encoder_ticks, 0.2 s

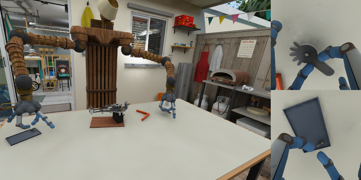R joints 63 96 -128 91 97 -52 -128, 638 -530 49, 0 0 -100, -88 47 0, 15, tips 0 -18 163, 146 0 157, 0 17 163, -146 0 157. L joints 72 80 -110 98 76 -72 -61, 616 484 40, 0 0 -100, 1 100 0, 21, tips 0 19 163, 115 0 177, 0 -21 162, -115 0 177. Torso joints 339. Base. Camera 1549 -221 540, -89 36 -27, 36 93 7
2764,3144,597,3083,3154,1452,587,15,0,-18,163,146,0,157,0,17,163,-146,0,157,2863,2955,796,3159,2918,1231,1359,21,0,19,163,115,0,177,0,-21,162,-115,0,177,339,0,0,2048

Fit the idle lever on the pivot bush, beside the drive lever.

2763,3142,595,3081,3152,1453,587,16,0,-18,162,146,0,157,0,18,162,-146,0,157,2869,2988,817,3186,2949,1212,1330,6,0,4,150,116,0,177,0,2,144,-116,0,176,342,0,0,2048
